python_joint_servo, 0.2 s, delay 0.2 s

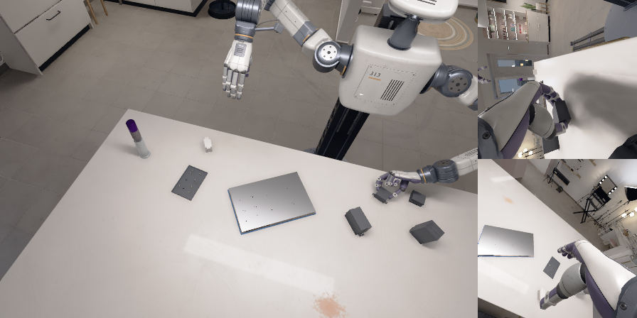R joints 52 126 -32 115 119 -66 4, 344 -488 1169, 0 0 -100, 100 0 0, 96, tips 15 -12 123, 21 106 124, 4 106 125, -13 107 122, -28 104 102. L joints 25 73 -65 127 99 -24 -114, 368 155 787, 61 -35 -71, 50 87 0, 39, tips 14 -20 124, 24 -73 125, 7 -74 126, -10 -43 56, -22 -42 51. Torso joints 651. Base. Camera 1046 -303 1784, -54 -14 -83, -29 96 2
right.servo_j([0.909, 2.201, -0.550, 2.006, 2.071, -1.150, 0.067])
right.gripper.move(0.096)
right.move_thumb(0.015, -0.012, 0.123)
right.move_index(0.021, 0.106, 0.124)
right.move_middle(0.004, 0.106, 0.125)
right.move_ring(-0.013, 0.107, 0.122)
right.move_little(-0.028, 0.104, 0.102)
left.servo_j([0.443, 1.280, -1.126, 2.213, 1.732, -0.423, -1.993])
left.gripper.move(0.039)
left.move_thumb(0.014, -0.020, 0.124)
left.move_index(0.024, -0.073, 0.125)
left.move_middle(0.007, -0.074, 0.126)
left.move_ring(-0.010, -0.043, 0.056)
left.move_little(-0.022, -0.042, 0.051)
torso.move(0.651)
base.move(0.000, 0.000, 0.000)

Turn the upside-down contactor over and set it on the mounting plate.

right.servo_j([0.907, 2.201, -0.546, 2.004, 2.072, -1.152, 0.068])
left.servo_j([0.637, 1.243, -1.137, 2.200, 1.737, -0.575, -1.628])
left.gripper.move(0.024)
left.move_thumb(0.017, -0.048, 0.116)
left.move_index(0.022, -0.059, 0.122)
left.move_middle(0.005, -0.058, 0.120)
left.move_ring(-0.011, -0.043, 0.056)
left.move_little(-0.021, -0.041, 0.051)
torso.move(0.650)
